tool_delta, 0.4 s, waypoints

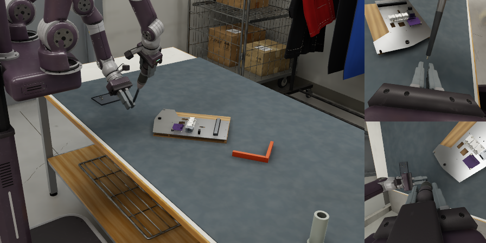R -122 595 1614, -13 85 51, 67 46 -58, 36. L -201 781 1689, 51 66 -55, -73 -1 -69, 12. Base. Camera 845, 1 45 89, 100 -2 0

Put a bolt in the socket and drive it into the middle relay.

R506505495499500500490 L494501477499499507512 B500500500
